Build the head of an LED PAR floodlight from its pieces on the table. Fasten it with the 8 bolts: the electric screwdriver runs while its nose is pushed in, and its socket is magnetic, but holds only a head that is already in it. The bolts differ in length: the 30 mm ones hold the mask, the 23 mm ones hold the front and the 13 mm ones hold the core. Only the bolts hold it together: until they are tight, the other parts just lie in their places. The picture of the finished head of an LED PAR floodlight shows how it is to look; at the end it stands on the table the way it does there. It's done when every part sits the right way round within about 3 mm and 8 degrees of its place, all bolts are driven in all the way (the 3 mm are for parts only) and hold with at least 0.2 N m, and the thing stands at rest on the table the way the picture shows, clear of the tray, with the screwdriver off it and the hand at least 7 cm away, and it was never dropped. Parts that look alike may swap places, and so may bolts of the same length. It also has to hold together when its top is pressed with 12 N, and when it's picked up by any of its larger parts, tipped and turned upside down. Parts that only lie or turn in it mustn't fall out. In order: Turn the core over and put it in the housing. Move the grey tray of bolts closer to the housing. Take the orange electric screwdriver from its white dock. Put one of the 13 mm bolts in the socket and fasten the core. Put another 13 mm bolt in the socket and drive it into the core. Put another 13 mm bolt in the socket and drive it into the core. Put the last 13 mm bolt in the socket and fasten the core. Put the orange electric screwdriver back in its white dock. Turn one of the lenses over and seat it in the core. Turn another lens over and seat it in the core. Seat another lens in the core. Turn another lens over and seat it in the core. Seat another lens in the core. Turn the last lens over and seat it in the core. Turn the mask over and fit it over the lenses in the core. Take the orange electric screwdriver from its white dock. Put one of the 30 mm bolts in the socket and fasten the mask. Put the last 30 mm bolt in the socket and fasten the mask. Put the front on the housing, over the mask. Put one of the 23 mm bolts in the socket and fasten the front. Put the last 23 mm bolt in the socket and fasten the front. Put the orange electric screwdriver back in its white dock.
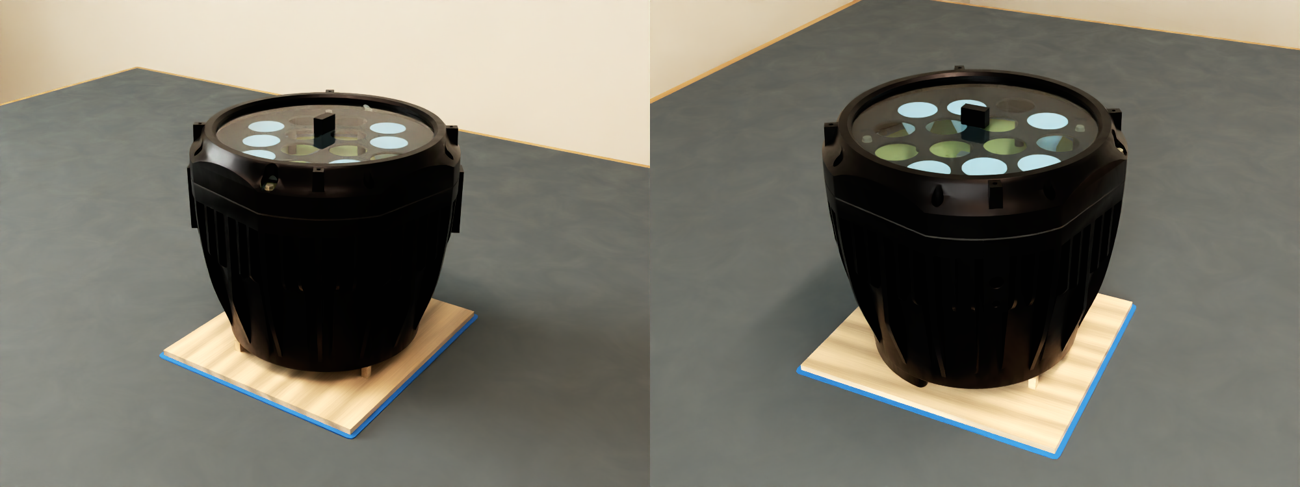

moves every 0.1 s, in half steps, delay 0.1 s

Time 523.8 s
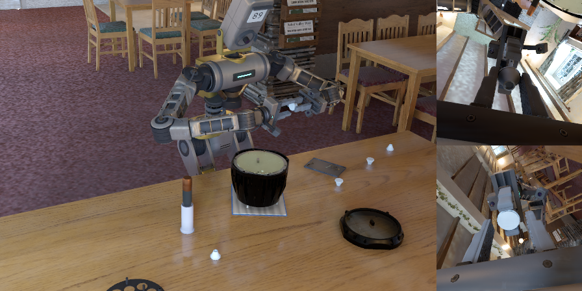C526 R576668686579500561485597520045e462681654 L575668686420500439559525423031e636689785

R506498503e506508501
hold
hold
hold
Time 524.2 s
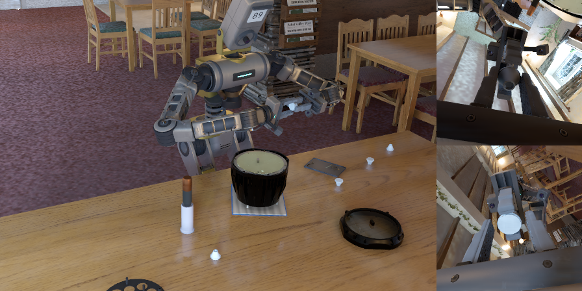C526 R577668687579500561485597520045e463682654 L575668686420500439559525423031e636689785

R498500500500500500460
R500500500500500500460
R500500500500500500460
hold
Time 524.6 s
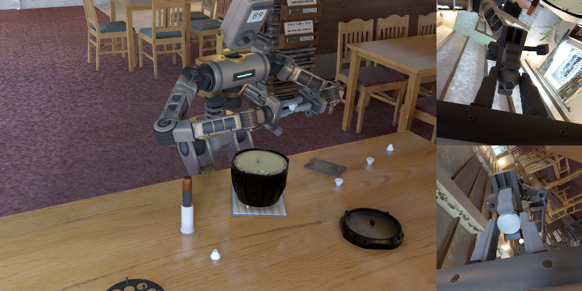C526 R577668687579500561485597520030e463682654 L575668686420500439559525423031e636689785

hold
hold
hold
hold
hold
hold
L500500500500500500515
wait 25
L502500502
L507500505
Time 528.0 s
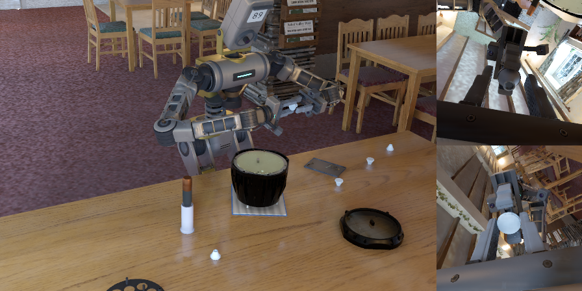C526 R577668687579500561485597520030e463682654 L575668686420500439559525423046e636689785

L518500514
L527502521
R494502497e495506503 L534502527
R487502492495498503500e491506504 L537500529
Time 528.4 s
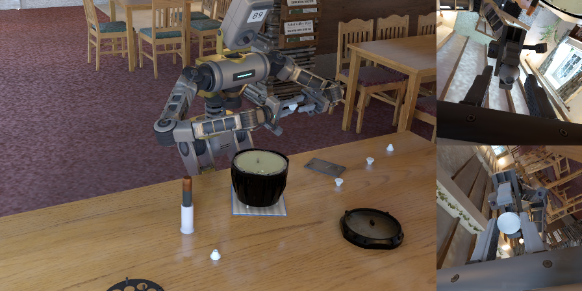C526 R577668687579500561485597520030e462683655 L580669689421500439559525423046e637689791

R477508483488496508500 L532500524
R470516478481494515500 L523500517
R461524470472490521500 L515500509
R454530465462486528500
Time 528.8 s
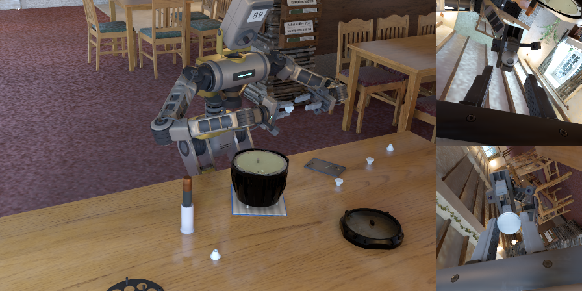C526 R573670684578509562479597512030e460680655 L586669693421500439559525423046e637689796

R448532462455484532500
R445536459453484536500
R441536456451482535500
R439536456451482535500
